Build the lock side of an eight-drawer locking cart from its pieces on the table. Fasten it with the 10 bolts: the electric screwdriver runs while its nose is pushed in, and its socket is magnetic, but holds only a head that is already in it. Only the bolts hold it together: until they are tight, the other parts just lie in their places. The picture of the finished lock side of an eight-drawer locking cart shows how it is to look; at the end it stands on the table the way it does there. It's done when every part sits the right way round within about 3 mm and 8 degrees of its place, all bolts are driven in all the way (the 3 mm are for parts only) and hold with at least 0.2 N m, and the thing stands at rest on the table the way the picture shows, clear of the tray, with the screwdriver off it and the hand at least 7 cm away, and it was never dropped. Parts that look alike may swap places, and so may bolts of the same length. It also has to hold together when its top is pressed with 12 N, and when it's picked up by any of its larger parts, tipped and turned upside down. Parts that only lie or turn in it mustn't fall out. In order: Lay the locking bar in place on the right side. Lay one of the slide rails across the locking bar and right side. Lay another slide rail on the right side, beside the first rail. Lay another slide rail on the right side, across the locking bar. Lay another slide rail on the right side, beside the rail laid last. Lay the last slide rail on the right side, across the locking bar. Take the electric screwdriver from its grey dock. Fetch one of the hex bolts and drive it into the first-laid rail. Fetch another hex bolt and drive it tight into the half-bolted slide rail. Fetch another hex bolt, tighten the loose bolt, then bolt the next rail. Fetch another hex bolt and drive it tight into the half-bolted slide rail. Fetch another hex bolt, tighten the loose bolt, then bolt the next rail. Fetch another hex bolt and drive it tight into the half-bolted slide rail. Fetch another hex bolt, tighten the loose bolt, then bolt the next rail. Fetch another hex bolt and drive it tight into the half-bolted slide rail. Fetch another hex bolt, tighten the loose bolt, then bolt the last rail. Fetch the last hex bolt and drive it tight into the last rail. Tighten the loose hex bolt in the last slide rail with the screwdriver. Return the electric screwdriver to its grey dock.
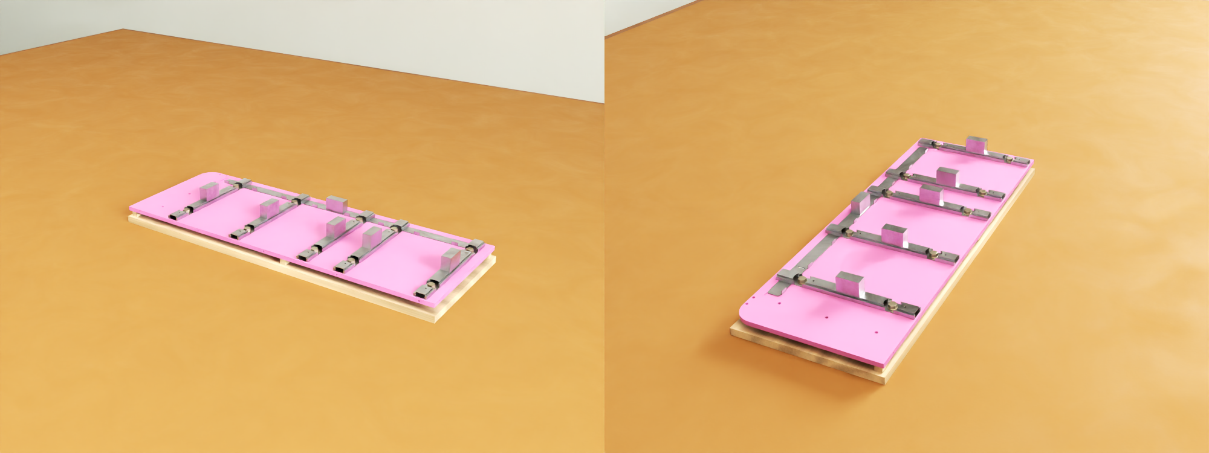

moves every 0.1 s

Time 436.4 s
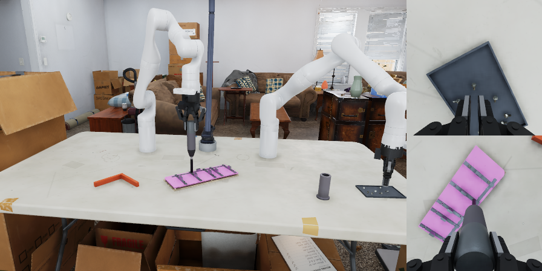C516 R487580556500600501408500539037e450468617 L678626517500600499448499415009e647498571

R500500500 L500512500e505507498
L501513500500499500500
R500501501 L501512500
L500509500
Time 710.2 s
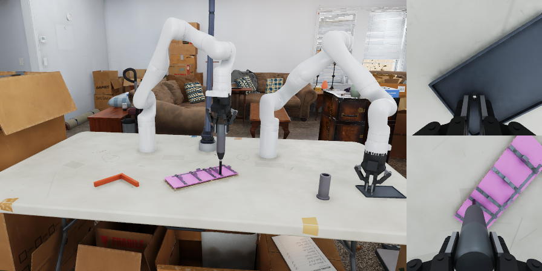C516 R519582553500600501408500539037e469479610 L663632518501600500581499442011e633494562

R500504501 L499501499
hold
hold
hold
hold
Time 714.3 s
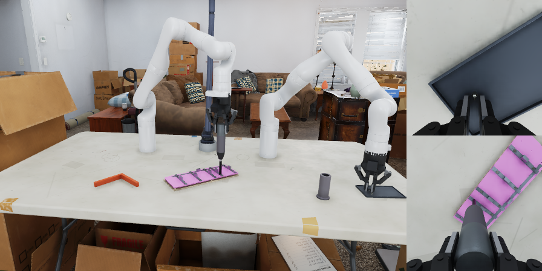C516 R519582553500600500408500539037e469479610 L662632518501600500581499442011e633494562

hold
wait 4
L500501500500500500495
L500501500500500500495
L500501499500500500491
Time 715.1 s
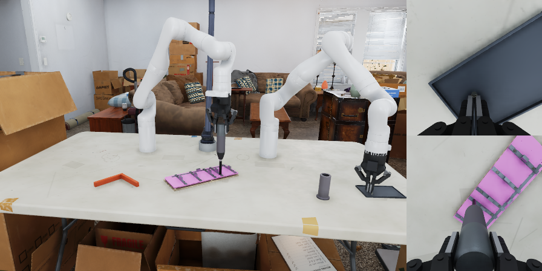C516 R519582553500600500408500539037e469479610 L662632518501600500581499442001e633495562

L500501500
hold
hold
hold
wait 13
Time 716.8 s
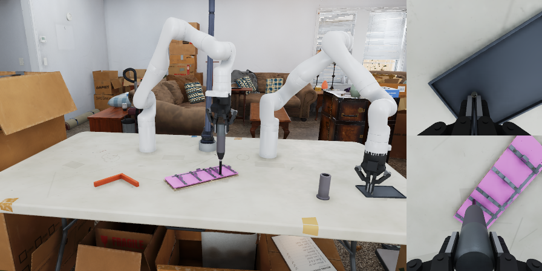C516 R519582553500600500408500539037e469479610 L662632518501600500581500442002e633495562

hold
hold
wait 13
L500497500
L500492500
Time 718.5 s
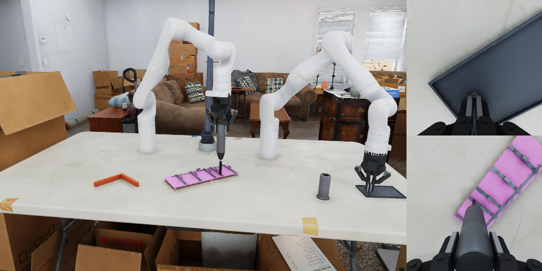C516 R519582553500600500408500539037e469479610 L662632518500600500581500442002e633494562

L495483501500498502500
L488476503501494504500
L476476506502489507500
L464481510503485512500e497489512
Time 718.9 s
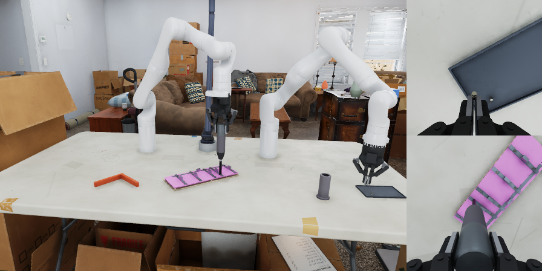C516 R519582553500600500408500539037e469479610 L657624519495600501586504449002e630490565

L455488514505482515500
L452491515506479516500
L449494515508479516500
L449496516509479516500e504500503
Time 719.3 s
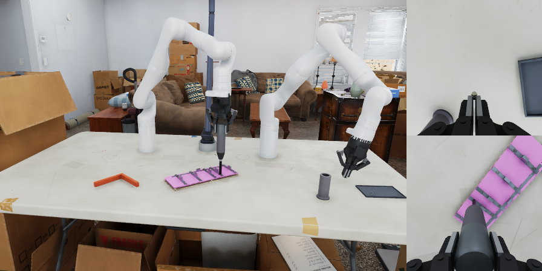C516 R519582553500600500408500539037e469479610 L637619525474596504593526476002e628487568

L449496516510479516500
L450496517511479516500
L449496517512480515500
L448497517513480514500
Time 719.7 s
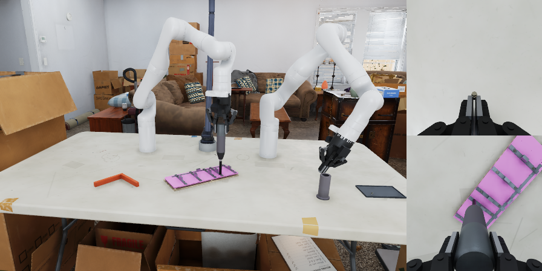C516 R519582553500600500408500539037e469479610 L619618531455589507589545505002e629487568

L446499518515480513500
L446500520516480511500e499503495
L446501520516481510500
L446500519516482508500
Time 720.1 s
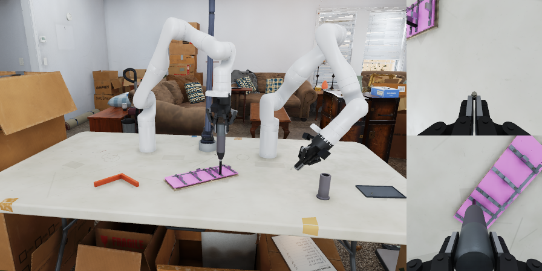C516 R519582553500600500408500539037e469479610 L594617540437577510572553544002e627488566

L445500519517483507500
L445499519517483506500
L447500519517483504500e487499493
L447500518517483503500
